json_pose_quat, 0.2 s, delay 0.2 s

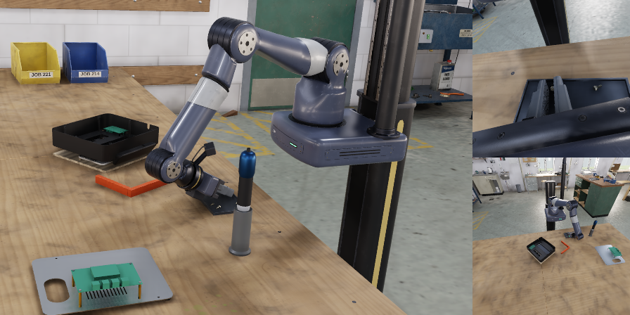R 384 138 17, -84 -28 -47, -31 95 0, 11. Base. Camera 1008 1575 664, -39 -86 -33, -92 38 8
{"arm": {"position": [0.384, 0.138, 0.017], "rotation": [0.509, 0.136, -0.846, 0.081], "gripper": 0.011}, "base": [0.000, 0.000, 0.000]}

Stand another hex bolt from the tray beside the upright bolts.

{"arm": {"rotation": [0.508, 0.136, -0.847, 0.081], "gripper": 0.007}}
